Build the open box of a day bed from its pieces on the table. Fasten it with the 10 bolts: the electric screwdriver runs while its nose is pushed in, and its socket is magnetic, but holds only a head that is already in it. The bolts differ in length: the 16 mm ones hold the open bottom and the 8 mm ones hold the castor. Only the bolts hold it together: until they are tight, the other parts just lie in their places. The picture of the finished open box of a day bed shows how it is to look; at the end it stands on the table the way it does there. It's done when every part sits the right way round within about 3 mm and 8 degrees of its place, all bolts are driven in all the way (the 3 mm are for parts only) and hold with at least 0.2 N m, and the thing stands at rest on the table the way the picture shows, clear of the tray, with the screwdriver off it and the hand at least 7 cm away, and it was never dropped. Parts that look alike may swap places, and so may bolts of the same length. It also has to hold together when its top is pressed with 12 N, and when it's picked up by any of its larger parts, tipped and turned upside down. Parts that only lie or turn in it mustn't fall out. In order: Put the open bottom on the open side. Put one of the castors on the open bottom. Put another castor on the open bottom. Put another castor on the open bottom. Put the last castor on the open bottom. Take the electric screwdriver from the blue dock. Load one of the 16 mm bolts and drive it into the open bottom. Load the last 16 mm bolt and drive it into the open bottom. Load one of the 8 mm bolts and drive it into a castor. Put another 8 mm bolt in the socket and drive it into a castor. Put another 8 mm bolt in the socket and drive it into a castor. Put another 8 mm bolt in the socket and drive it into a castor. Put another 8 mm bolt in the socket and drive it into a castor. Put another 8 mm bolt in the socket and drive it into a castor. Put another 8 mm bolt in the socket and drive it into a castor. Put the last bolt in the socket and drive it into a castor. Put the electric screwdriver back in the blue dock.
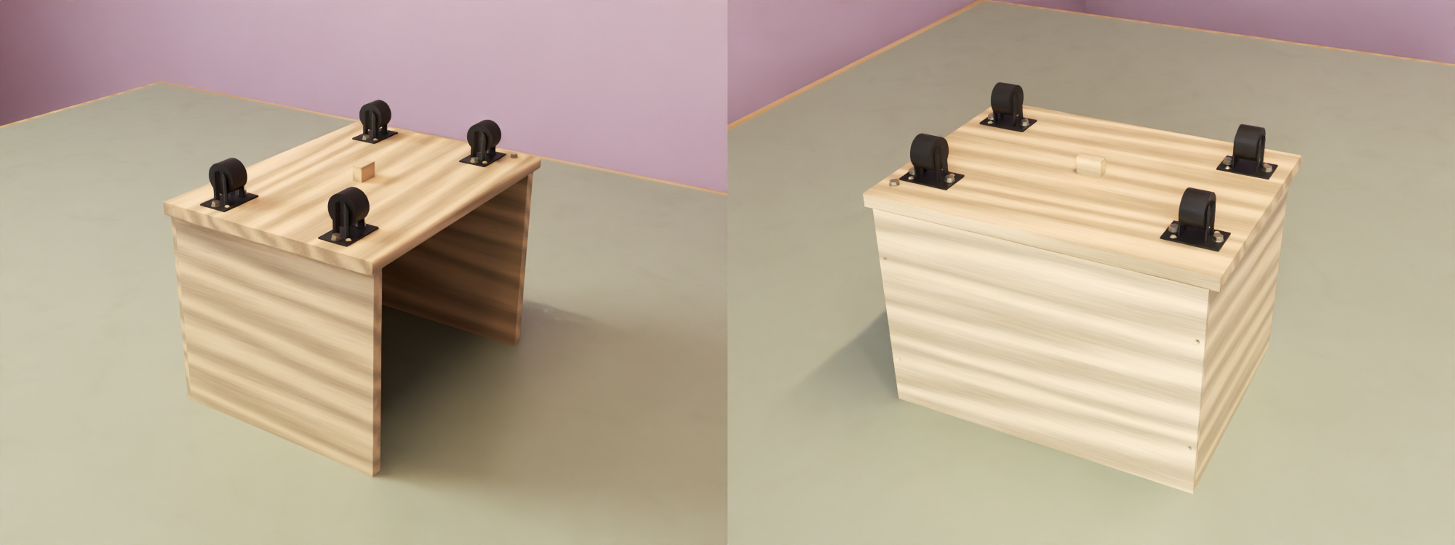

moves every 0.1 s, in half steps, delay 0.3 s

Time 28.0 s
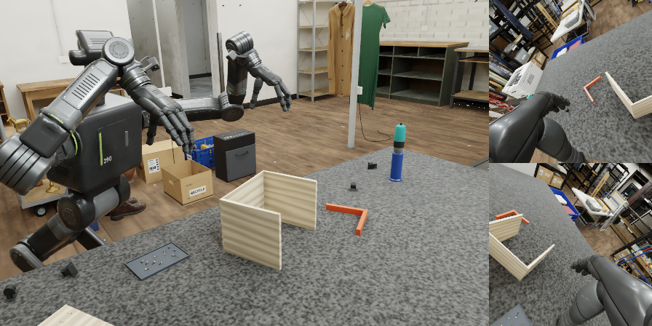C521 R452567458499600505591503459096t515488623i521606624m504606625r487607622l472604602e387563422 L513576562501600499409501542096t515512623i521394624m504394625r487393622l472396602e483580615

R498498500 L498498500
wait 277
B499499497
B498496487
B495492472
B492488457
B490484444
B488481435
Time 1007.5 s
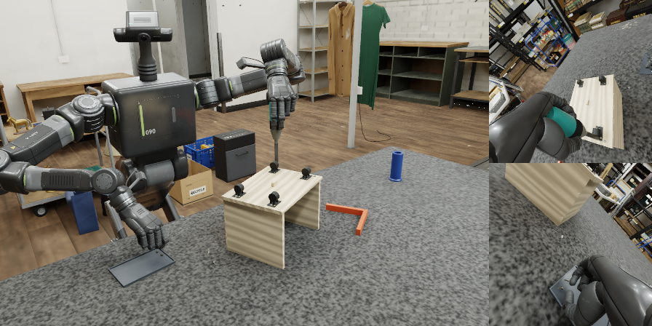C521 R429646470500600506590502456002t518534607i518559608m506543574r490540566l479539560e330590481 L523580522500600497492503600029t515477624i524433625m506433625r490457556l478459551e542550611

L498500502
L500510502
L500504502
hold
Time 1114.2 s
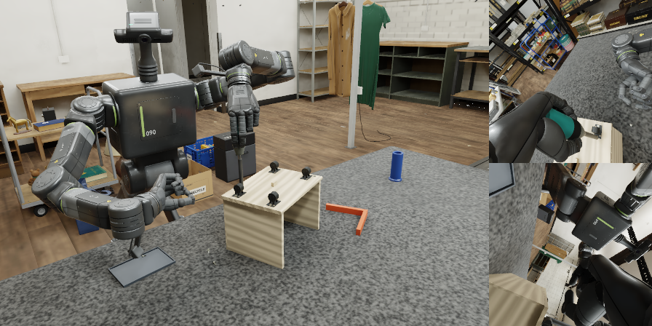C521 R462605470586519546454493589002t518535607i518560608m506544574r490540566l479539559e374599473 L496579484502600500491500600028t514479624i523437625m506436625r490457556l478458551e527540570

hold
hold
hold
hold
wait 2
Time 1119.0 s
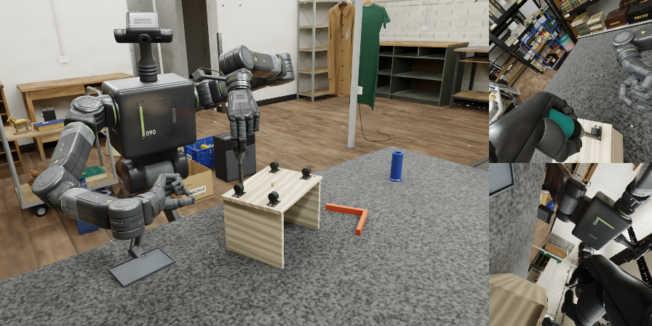C521 R462605471586519546454493589002t518535607i518560608m506544574r490540566l479539559e374599473 L496582482502600499491501600028t514479624i523437625m506436625r490457556l478458551e527542569

Le505524493
Re505488505 Lm500512495
L499510504t501475493i498511496
hold
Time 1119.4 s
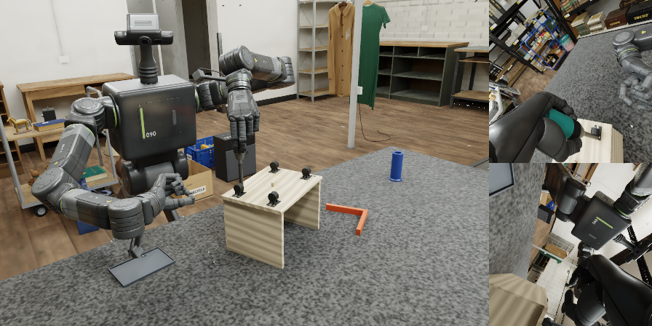C521 R462605471586520546454492589002t518535607i518560608m506544574r490540566l479539559e374601473 L496583482502600499491501600028t514479624i523437625m506436625r490457556l478458551e527546568

L499512504
hold
hold
hold
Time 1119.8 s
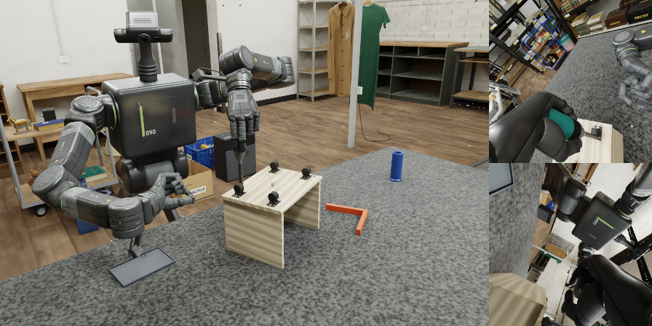C521 R462604471586519546454493589002t518535607i518560608m506544574r490540566l479539559e374599473 L496582482502600499491501600028t514479624i523437625m507436625r490457556l478458551e527545568

hold
hold
L500508502
hold
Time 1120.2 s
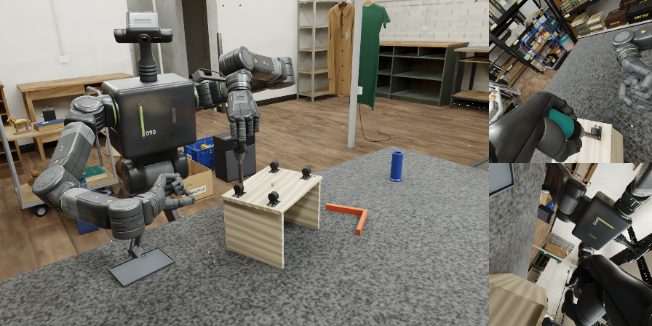C521 R462605471586519546454493589002t518535607i518560608m506544574r490540566l479539559e374599473 L496583482502600499491501600028t514479624i523437625m507436625r490457556l478458551e527545568

hold
hold
L499508504
hold
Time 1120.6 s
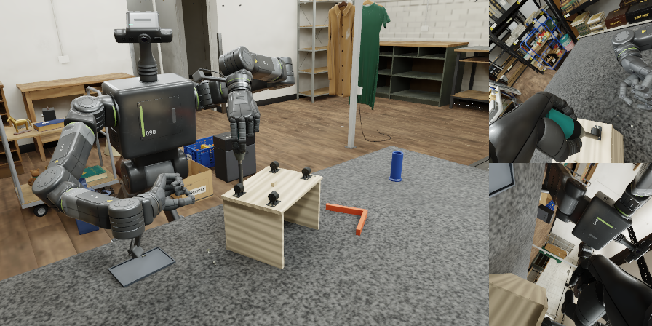C521 R462605471586519546454493589002t518535607i518560608m506544574r490540566l479539559e374599473 L496583482502600499491501600028t514479624i523437625m507436625r490457556l478458551e527545568

hold
L500508502
hold
hold
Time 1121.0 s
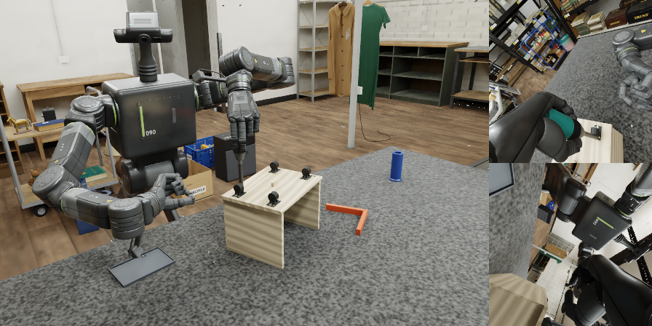C521 R462605471586519546454493589002t518535607i518560608m506544574r490540566l479539559e374599473 L496583482502600499491501600028t514479624i523437625m507436625r490457556l478458551e527545568

hold
L499508504i499511497
hold
hold
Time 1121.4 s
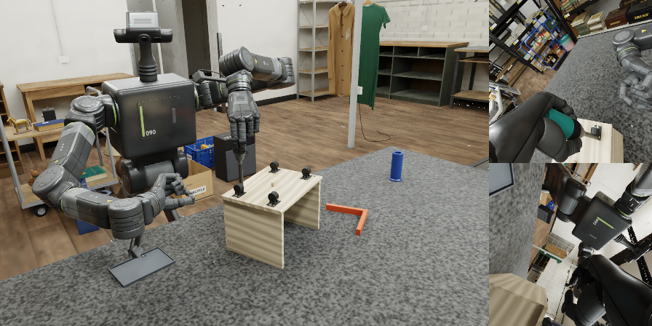C521 R462605471586519546454493589002t518535607i518560608m506544574r490540566l479539559e374599473 L496583482502600499491501600028t514479624i523437625m507436625r490457556l478458551e527545568

L500508502t502476493
hold
hold
hold
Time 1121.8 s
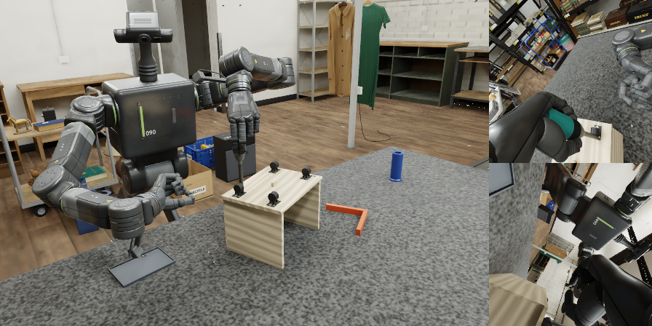C521 R462605471586519546454493589002t518535607i518560608m506544574r490540566l479539559e374599473 L496583483502600499491501600028t514479624i523437625m507436625r490457556l478458551e527545568

L498508502
hold
hold
hold
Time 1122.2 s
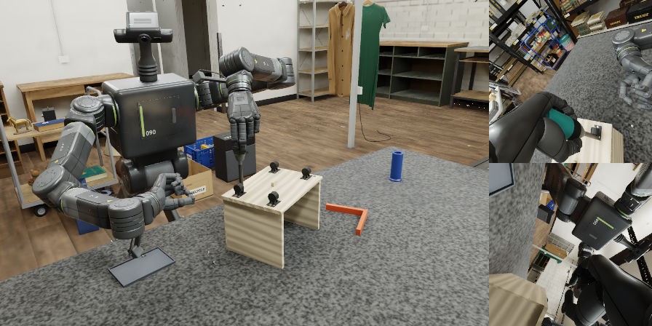C521 R462605471586519546454493589002t518535607i518560608m506544574r490540566l479539559e374599473 L496583482502600499491501600028t514479624i523437625m507436625r490457556l478458551e527545568

L498508502
hold
L497508503t498475493
hold
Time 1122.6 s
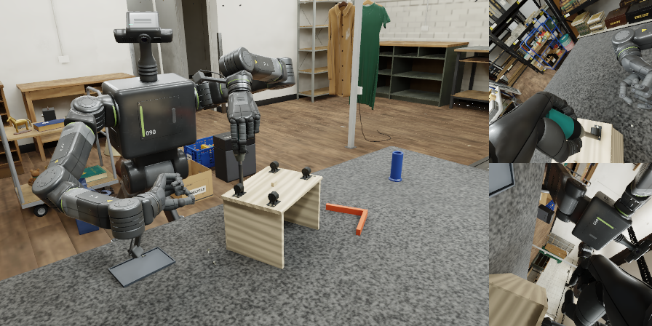C521 R462605471586519546454493589002t518535607i518560608m506544574r490540566l479539559e374599473 L496584482502600499491501600028t515479624i523437625m507436625r490457556l478458551e527545568

hold
Lt501475494
hold
hold
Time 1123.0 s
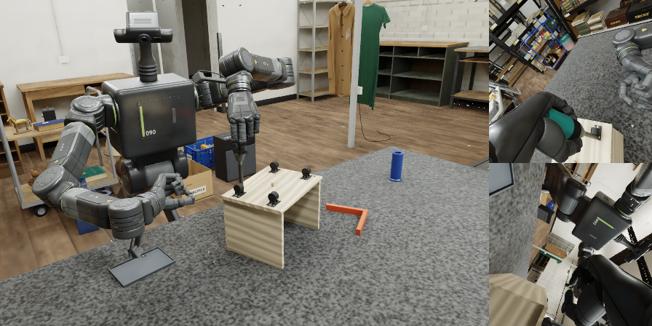C521 R462605471586519546454493589002t518535607i518560608m506544574r490540566l479539559e374599473 L496584482502600499491501600028t515480624i523437625m507436625r490457556l478458551e527545568

L499510504
Lt500483497i499507498m499508497
Lt500496499i500502499m500502499
L498510502t500501500i500499500m500499500
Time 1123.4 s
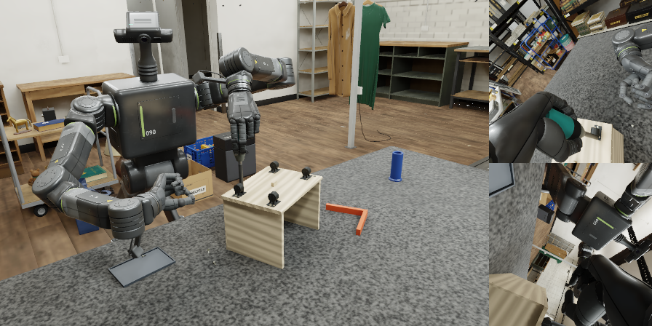C521 R462605471586519546454493589002t518535607i518560608m506544574r490540566l479539559e374599473 L496584482502600499491501600028t515480624i523437625m507437625r490457556l478458551e527545568

Lt500501500i500499500m500499500
Lt500501500i500498500m500498500
Lt500502500i500498500m500498500
Lt500503500i500493500m500492500r500501502l500501501
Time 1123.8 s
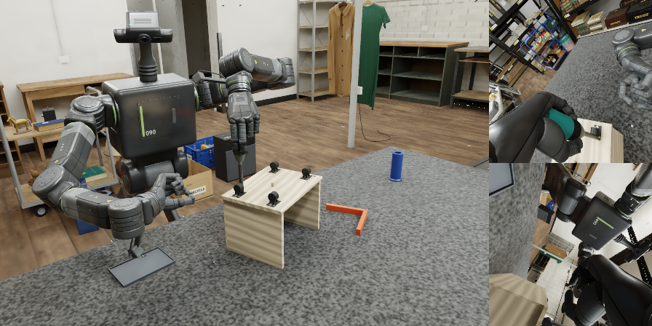C521 R462605471586519546454493589002t518535607i518560608m506544574r490540566l479539559e374599473 L496584482502600499491501600031t515481624i524436625m507435625r490457556l478458551e527545568

Lt500502500i500493500r501504504l501503503
Lt499500500m500495500r500501507l501502505
Lt500498500r500501507
L501510504t500498501i500499500r500499509l500500502
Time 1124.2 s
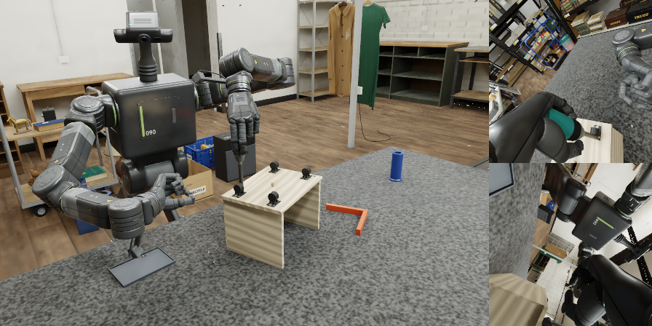C521 R462605471586519546454493589002t518535607i518560608m506544574r490540566l479539559e374599473 L496584482502600499491501600037t515484624i524433625m507432625r490457556l478459551e527545568

L505510503t500497501r500499508l500500502
L507508503t500499500i500504500m500504500r500500505l500500504
L505508503m500505500r500501500
Li500505500m500505500
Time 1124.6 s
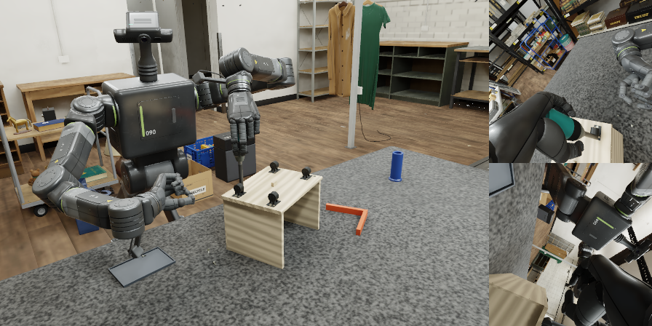C521 R462605471586519546454493589002t518535607i518560608m506544574r490540566l479539559e374599473 L496584482502600499491501600043t515485624i524427625m507427625r490459564l479461556e527545568

Li500505500m500505500
Li500505500m500505500
Li500505500m500505500
Li500505500m500505500
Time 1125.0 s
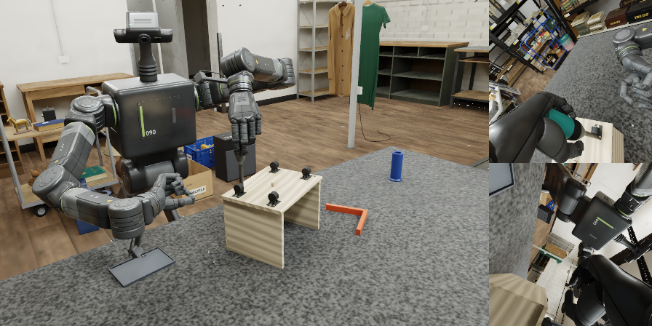C521 R462605471586519546454493589002t518535607i518560608m506544574r490540566l479539559e374599473 L497584482502600499491501600038t515484624i524431625m507431625r490460567l478461560e528546569

Lt500496500i500501499m500501499r500500499
Lt501485498i499505498m499505497r500500497l501500498
Lt502475495i498510496m499510495
Lt502473494i498513496m499513495r500500497l501500497
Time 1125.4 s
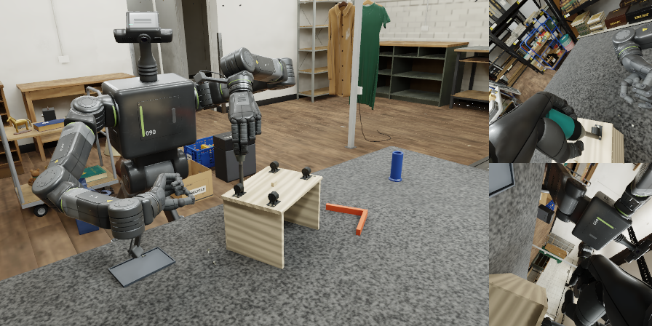C521 R462605471586519546454493589002t518535607i518560608m506544574r490540566l479539559e374599473 L497584482502600499491501600034t515484624i524436626m507436626r490460567l478461560e528546569

Lt501475494r500500497
Lt501476494m500512495r500500497l501500497
Lr500500497
Lr500500497l500500498
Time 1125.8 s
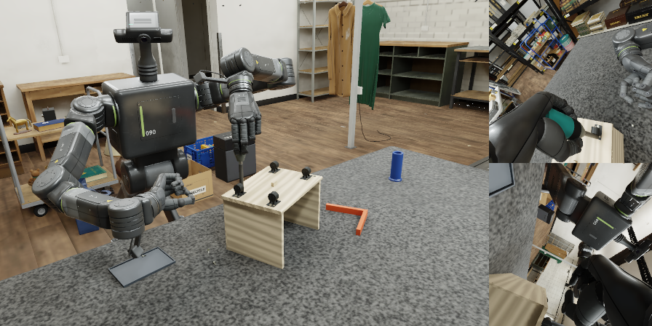C521 R462605471586519546454493589002t518535607i518560608m506544574r490540566l479539559e374599473 L497584483502600499491501600028t516480624i524437625m506437625r490460565l479461558e528546569

Lr500500497l500500498
Ll500500498
Lr500499497l500499498
Ll500499498
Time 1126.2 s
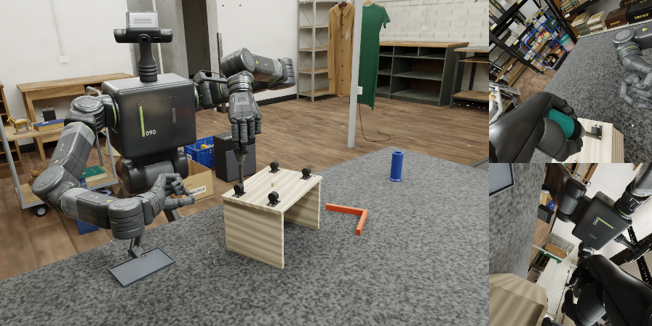C521 R462605471586519546454493589002t518535607i518560608m506544574r490540566l479539559e374599473 L497584482502600499491501600028t516479624i524437625m506437625r490460562l479461555e528546569

Lr500499497
Ll500499499
Lr500499498
L501504504r500499498l500499499
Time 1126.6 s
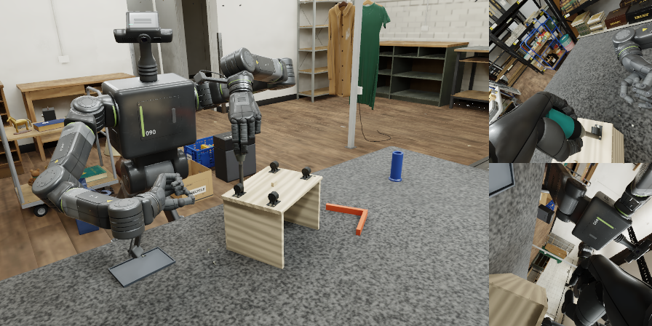C521 R462605471586519546454493589002t518535607i518560608m506544574r490540566l479539559e374599473 L497584482502600499491501600028t516479624i524437625m506437625r490459559l478460552e528546569

L499498504t500476494
L497492505r500499498
L497490505
L497490505
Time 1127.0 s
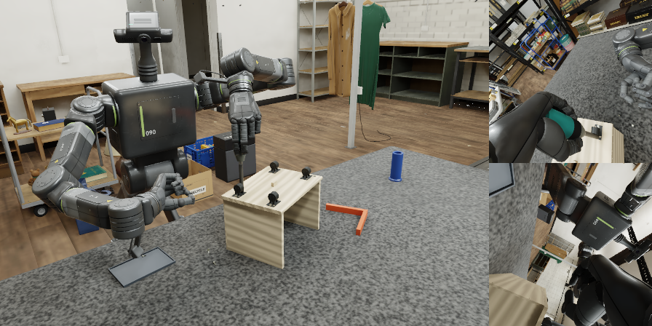C521 R462605471586519546454493589002t518535607i518560608m506544574r490540566l479539559e374599473 L497584482502600499491501600028t516479624i524437625m506437625r490459558l478459551e528546569

Lr500499499
hold
hold
hold
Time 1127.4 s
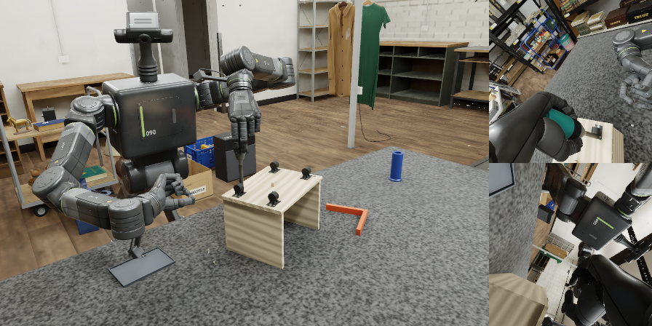C521 R463605470586519546454493589002t518535607i518560608m506544574r490540566l479539559e374599473 L496583483502600500491501600028t515479624i524437625m506437625r490458557l478458551e527545569

hold
hold
hold
hold
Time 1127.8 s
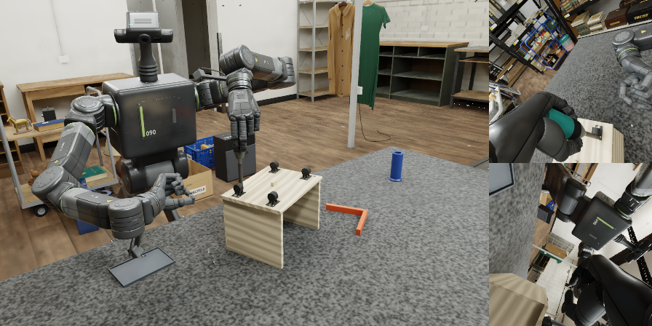C521 R462604470586519546454493589002t518535607i518560608m506544574r490540566l479539559e374599473 L496582483502600499491501600028t515479624i524437625m506437625r490457557l478458551e527545569

hold
hold
hold
hold
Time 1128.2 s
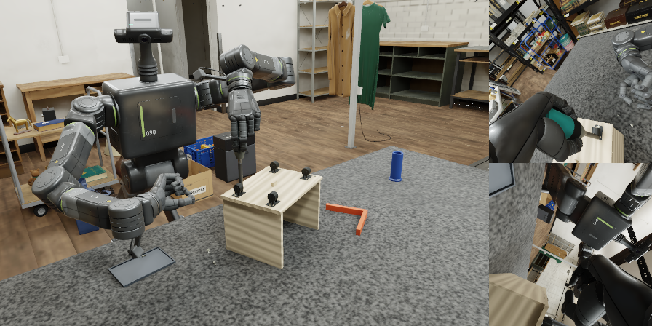C521 R462605470586519546454493589002t518535607i518560608m506544574r490540566l479539559e374599473 L496582483502600500491500600028t515479624i524437625m506437625r490457557l478458551e527545569

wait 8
L501494504
L504490507
L504480509
L502468510
L501458506
L501456504
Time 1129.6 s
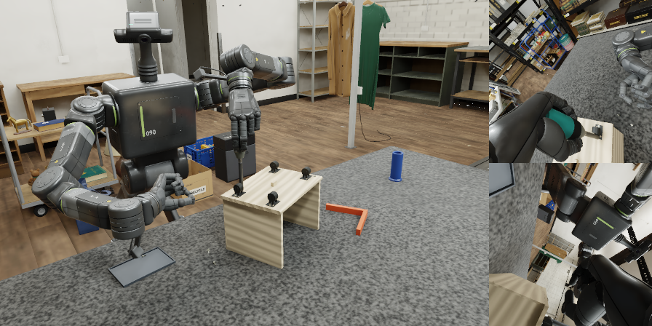C521 R462605470586519546454493589002t518535607i518560608m506544574r490540566l479539559e374599473 L496582483502600500491500600028t515479624i524437625m506437625r490457557l478458551e527545569

L500460502
hold
hold
hold
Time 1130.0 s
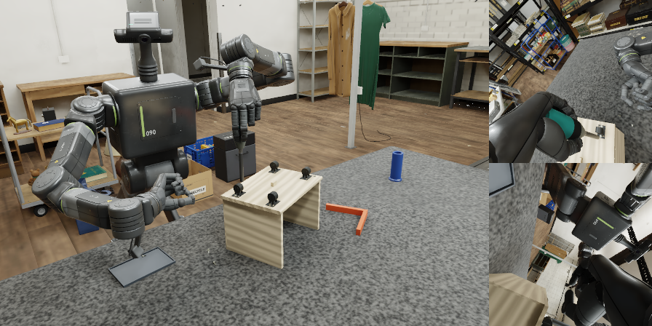C521 R462605470586519546454493589002t518535607i518560608m506544574r490540566l479539559e374599473 L497575484502600500491501600028t515479624i524437625m506437625r490457557l478458551e527542569

hold
hold
L498494502
Lt501476493
hold
hold
L501496504
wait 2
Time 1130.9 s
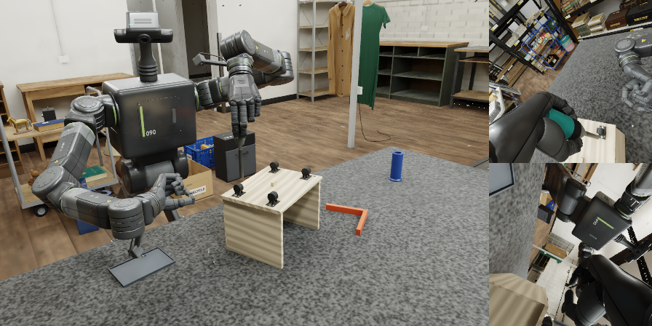C521 R462605470586519546454493589002t518535607i518560608m506544574r490540566l479539559e374599473 L497573484502600500491500600028t515480624i524437625m506437625r490457557l478458551e526541569

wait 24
R500498502498500498500
R500502502489498496500
R500506502476494493500
R502514502457488489500
R502518500442484487500
R502520500432480482500
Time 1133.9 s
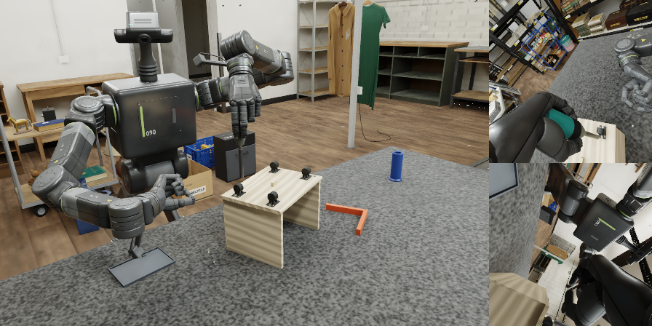C521 R463605470586520546453497588002t518535607i518560608m506544574r490540566l479539559e374599473 L497573484502600500491500600028t515480624i524437625m506437625r490457557l478458551e526541569

R502522502430476481500
R504522501432472479500
R504522499432468479500
R503522497436466480500
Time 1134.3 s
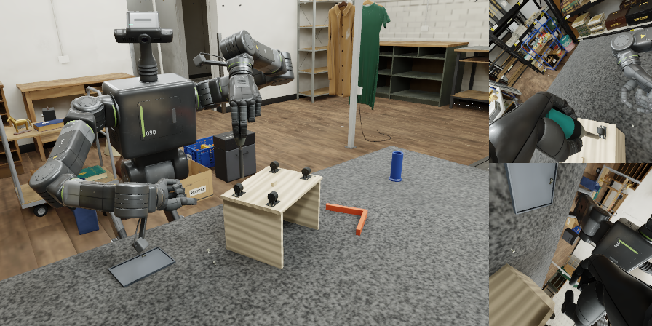C521 R463609471584529546446534577002t518535607i518560608m506544574r490540566l479539559e375595472 L497573484502600500491500600028t515480624i524437625m506437625r490457557l478458551e526541569

R504520499438462479500
R504520499438458481500
R504520499441456483500
R504520499443454484500
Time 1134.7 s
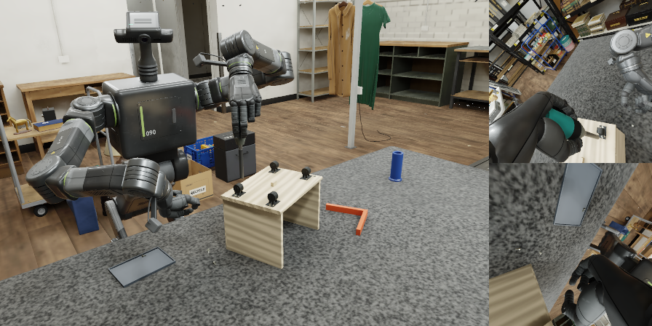C521 R463615471578538549440569541002t518535607i518560608m506544574r490540566l479539559e374591471 L497573484502600500491500600028t515480624i524437625m506437625r490457557l478458551e526541569

R506518501443450484500
R506518501443448484500
R506518501445446486500 Lm499511495
R506518501448444489500
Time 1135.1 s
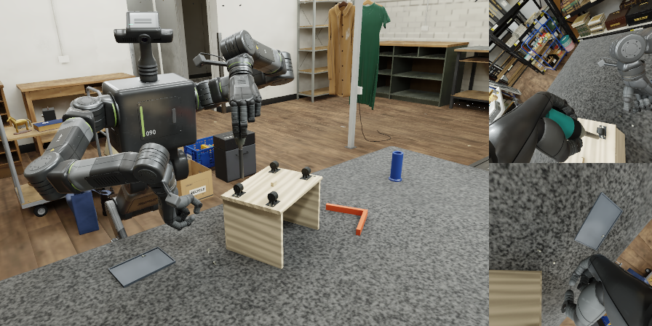C521 R463620471568550554445583493002t518535607i518560608m506544574r490540566l479539559e374589470 L497573484502600500491500600028t515480624i524437625m506437625r490457557l478458551e526541569

R507516503449442491500
R507516503449442493500
R507518503451440493500
R507518503454440496500
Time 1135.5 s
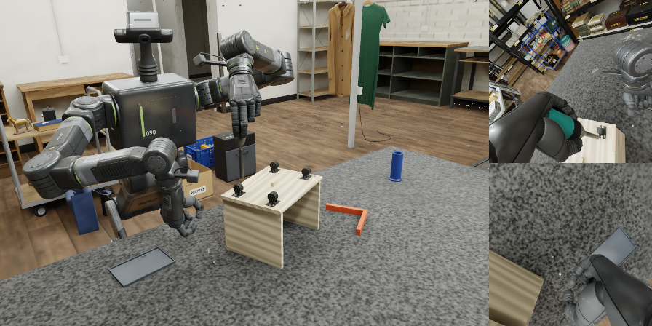C521 R463625471552564556463576447002t518535607i518560608m506544574r490540566l479539559e373587469 L497573484502600500491500600028t515479624i524437625m506437625r490457557l478458551e526541569

R505518503454438496500
R505516505452440498500
R505516505453438500500
R505516505453438502500
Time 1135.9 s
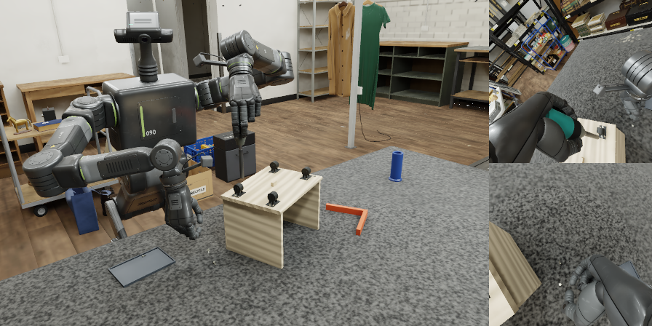C521 R463630471533580550494555417002t518535607i518560608m506544574r490540566l479539559e373586469 L497573484502600500491500600028t515479624i524437625m506437625r490457557l478458551e526541569

R505518505456436504500
R504520507456436504500
R504520507458438505500
R504524507462446504500
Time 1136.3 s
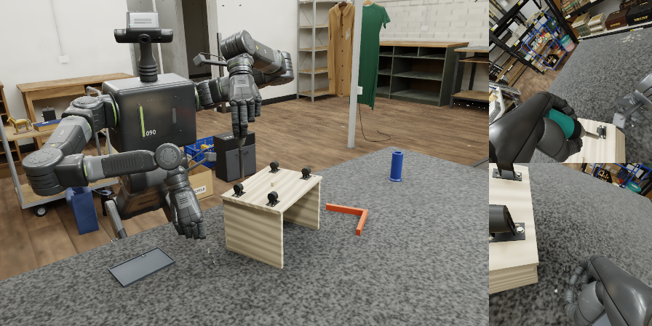C521 R463635470515593533532527409002t518535607i518560608m506544574r490540566l479539559e372585469 L497573484502600500491500600028t515479624i524437625m506437625r490457557l478458551e526541569

R503528503470458505500
R501532504482474502500
R498530500490486500500
R498526500
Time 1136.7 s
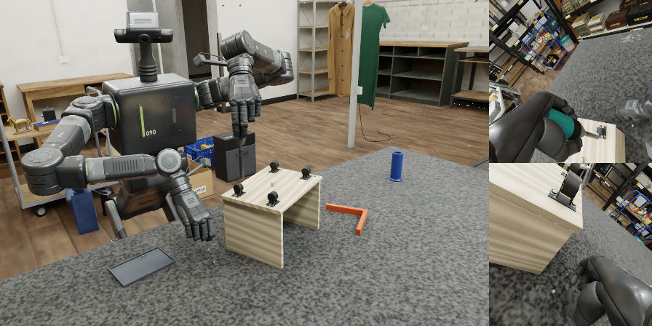C521 R464639469502599511564507424002t518535607i518560608m506544574r490540566l479539559e371585469 L497573484502600500491500600028t515479624i524437625m506437625r490457557l478458551e526541569

R498516500
hold
hold
Lt500476493
